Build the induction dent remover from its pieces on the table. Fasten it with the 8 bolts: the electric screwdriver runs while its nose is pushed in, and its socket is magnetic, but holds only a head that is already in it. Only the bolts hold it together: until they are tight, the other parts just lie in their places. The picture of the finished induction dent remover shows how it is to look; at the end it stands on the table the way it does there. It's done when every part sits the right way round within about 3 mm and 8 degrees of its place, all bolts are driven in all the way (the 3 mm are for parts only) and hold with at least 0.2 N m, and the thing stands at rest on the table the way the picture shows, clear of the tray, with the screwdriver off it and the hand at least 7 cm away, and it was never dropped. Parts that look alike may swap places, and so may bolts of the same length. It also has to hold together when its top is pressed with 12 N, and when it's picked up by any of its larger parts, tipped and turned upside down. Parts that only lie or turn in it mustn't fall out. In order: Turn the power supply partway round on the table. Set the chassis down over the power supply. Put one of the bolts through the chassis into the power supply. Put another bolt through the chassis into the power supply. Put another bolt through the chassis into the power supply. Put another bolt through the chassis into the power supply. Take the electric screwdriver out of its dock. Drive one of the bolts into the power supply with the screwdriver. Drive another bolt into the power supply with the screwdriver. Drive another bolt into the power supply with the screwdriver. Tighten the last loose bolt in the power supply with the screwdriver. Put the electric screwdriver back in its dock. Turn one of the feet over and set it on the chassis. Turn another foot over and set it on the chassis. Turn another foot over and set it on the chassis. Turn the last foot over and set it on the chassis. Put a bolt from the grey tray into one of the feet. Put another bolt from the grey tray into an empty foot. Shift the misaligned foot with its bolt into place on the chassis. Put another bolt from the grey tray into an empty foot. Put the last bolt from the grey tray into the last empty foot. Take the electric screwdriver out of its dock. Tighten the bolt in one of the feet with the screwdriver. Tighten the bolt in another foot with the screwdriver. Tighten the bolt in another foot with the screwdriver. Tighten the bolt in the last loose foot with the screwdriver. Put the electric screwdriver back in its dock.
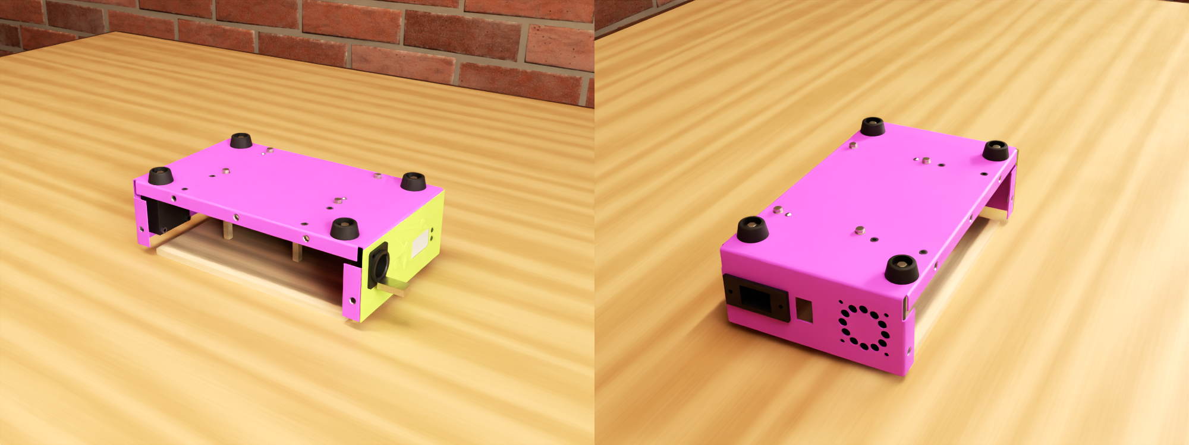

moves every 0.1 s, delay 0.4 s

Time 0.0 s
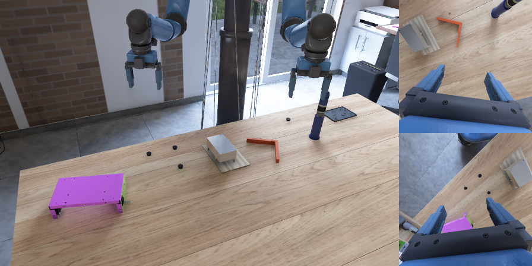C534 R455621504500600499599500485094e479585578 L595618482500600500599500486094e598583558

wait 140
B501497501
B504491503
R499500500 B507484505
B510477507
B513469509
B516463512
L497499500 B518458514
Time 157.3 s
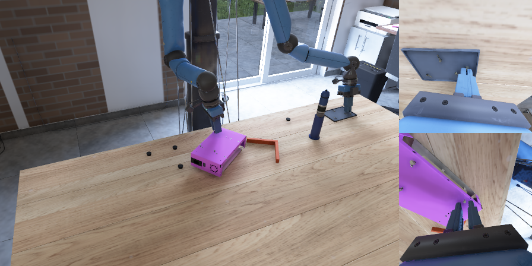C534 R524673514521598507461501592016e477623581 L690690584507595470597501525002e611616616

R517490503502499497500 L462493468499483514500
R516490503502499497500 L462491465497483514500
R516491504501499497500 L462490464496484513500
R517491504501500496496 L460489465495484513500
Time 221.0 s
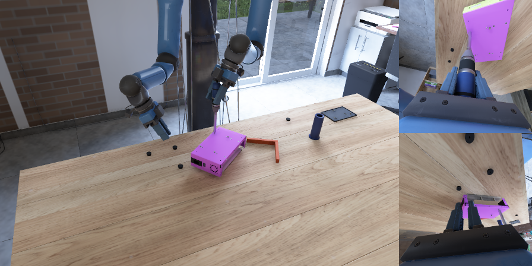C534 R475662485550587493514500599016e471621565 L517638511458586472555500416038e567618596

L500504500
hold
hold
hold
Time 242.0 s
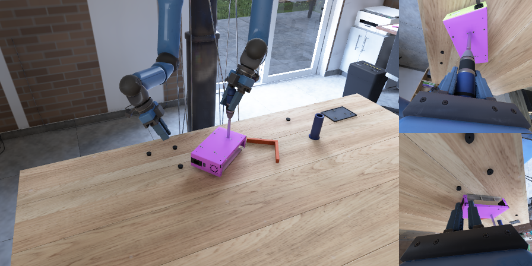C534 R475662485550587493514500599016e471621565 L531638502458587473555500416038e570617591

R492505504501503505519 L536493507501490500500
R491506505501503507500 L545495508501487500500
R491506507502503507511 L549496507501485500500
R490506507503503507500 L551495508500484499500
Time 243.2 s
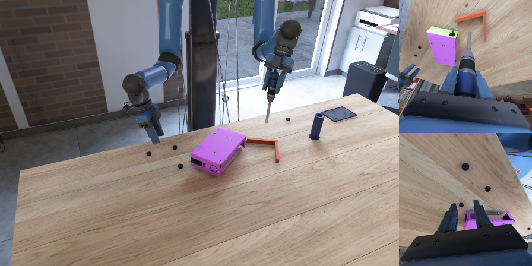C534 R465669490528596494525499597038e472622570 L577627512475587457588502452038e580620603

R488507508502504507500 L553494513500483499500
R489507507502503507500 L554495514500483499500
R489506506502503507500 L553497514500483500500
R490506506502503507500 L549498513500484499500
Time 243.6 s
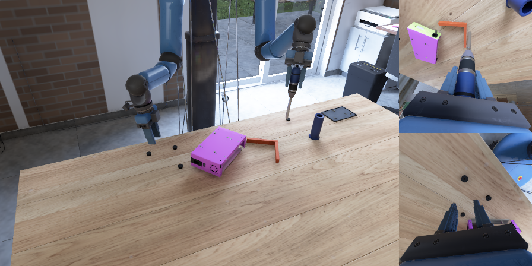C534 R461672493518598495529499596038e473622572 L596625516486587453596501473038e583621605

R492508506502503506500 L541499511500487499500
R494510505501502504500 L529501508500490499500
R496511502501501503500 L517503504500494499500
R497510500 L508504501500497500500
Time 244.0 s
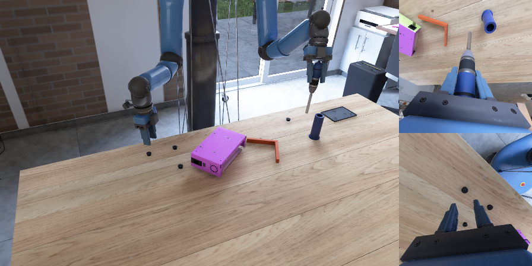C534 R456675496506600498535500594038e474622574 L622623524500587451600501501038e588620605

R499507500 L503503500
R499503500 L501502500
R500501500 L500500500
hold
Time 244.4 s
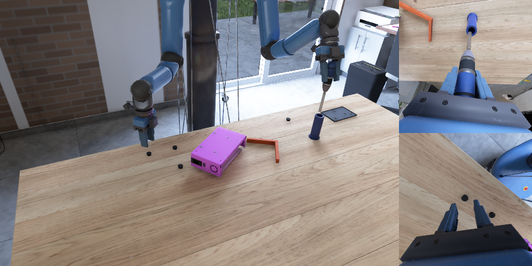C534 R454679497500600500538500593038e474622575 L633624527507587451599500514038e590620606

hold
hold
hold
hold
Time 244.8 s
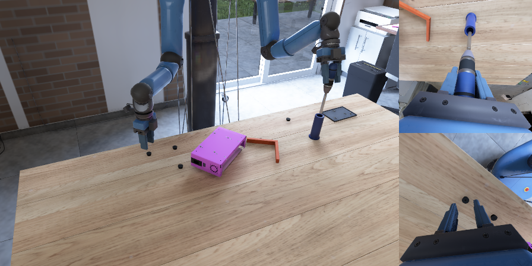C534 R453682497500600500538500593038e474622574 L634625526507587451599500515038e590620606

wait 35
L499500501
L499502501
L499507500
L500514499
L500521500
L500526501
L500530502
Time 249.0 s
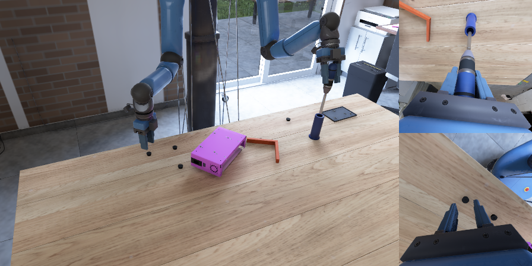C534 R453681497500600500538500593038e474622574 L634626526507587451599500515038e589620607

L500534502
L499532501
L499524501
L500515501
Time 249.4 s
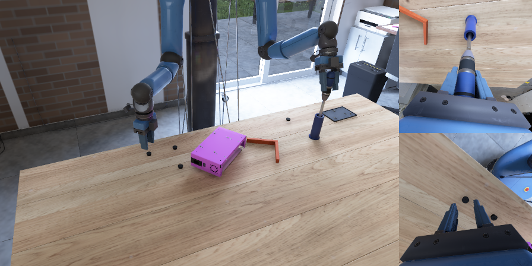C534 R453682497500600500538500593038e474622574 L634635526507587451599500514038e586621610

L500510501
L499507501
L499505500
L499503500
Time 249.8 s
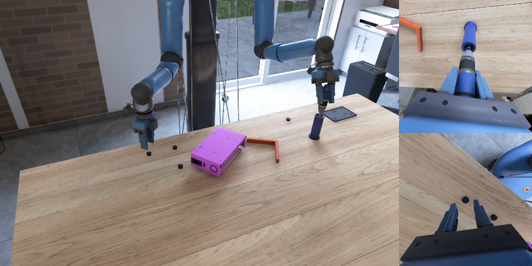C534 R453681497500600500538500593038e474622574 L634650527507587451599500514038e583622615

hold
hold
hold
hold
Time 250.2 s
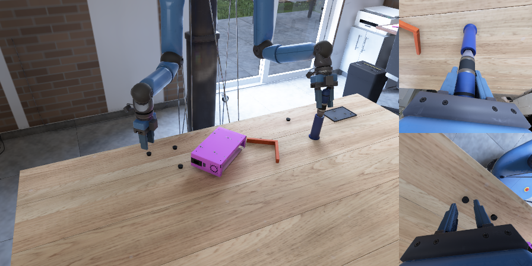C534 R453681497500600500538500593038e474622574 L634653526507587451599500514038e582622616

hold
hold
L500501501
L500502501
hold
L500501500499500500520
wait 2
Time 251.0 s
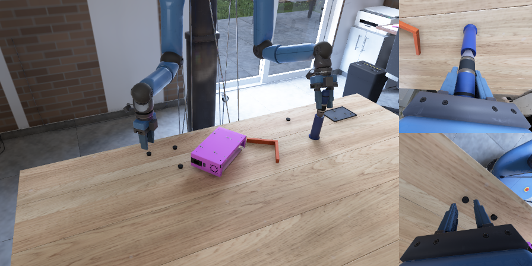C534 R453681497500600500538500593038e474622574 L634654527507587451599500514038e582622616

hold
hold
hold
hold
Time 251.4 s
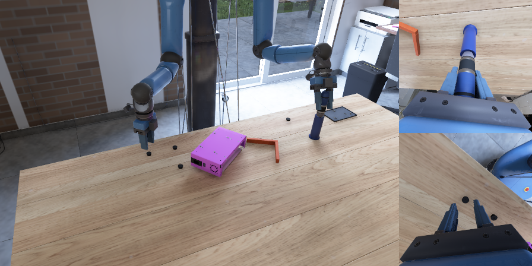C534 R453681497500600500538500593038e474622574 L634655527507587450599500514038e582622616

hold
L500498501
L499493504
L499487508
